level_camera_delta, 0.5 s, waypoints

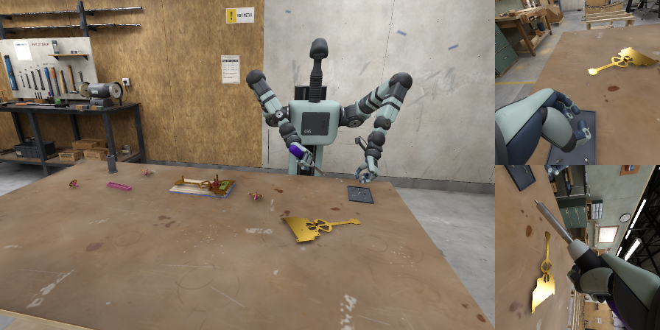R 208 377 970, -23 79 -57, 74 -24 -63, 0, tips 30 55 85, 16 30 59, 4 30 59, -8 26 55. L 465 450 1042, -62 78 4, -26 -26 93, 5, tips 14 -27 91, 15 -53 92, 6 -37 62, -8 -34 55. Base. Camera 526, 0 34 94, 100 0 0

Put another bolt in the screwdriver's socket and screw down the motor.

R305464557503545547500t499505497i502507486m500507487r500510485 L525490493492518470501t500500500i500500500m500500500r500500500 B500500500
